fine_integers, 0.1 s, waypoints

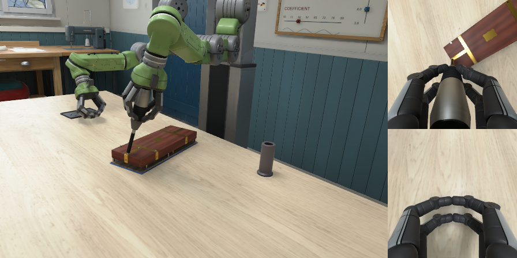R 542 -107 28, 0 59 -81, 100 1 0, 0, tips 18 -6 130, 18 5 130, -18 6 131, -18 -6 130. L 616 374 170, 15 -26 -95, -94 26 -22, 12, tips 19 14 145, 18 -15 145, -18 -12 144, -18 12 144. Base. Camera 1059 1119 423, -62 -71 -32, -76 64 5
54179,-10669,2821,-18566,-18681,-6045,0,1822,-612,12966,1842,505,12997,-1842,620,13069,-1842,-629,13048,61648,37419,16970,18300,-24699,4680,1219,1867,1350,14462,1842,-1469,14470,-1842,-1216,14382,-1842,1151,14388,0,0,0

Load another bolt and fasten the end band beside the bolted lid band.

54222,-10724,2782,-18586,-18683,-6009,0,1823,-457,12986,1842,295,12884,-1842,276,12908,-1842,-275,12903,62228,36207,17301,18480,-24926,2975,38,1587,-529,13569,2742,1202,13133,-942,1069,13150,-942,-1149,13175,0,-6,0
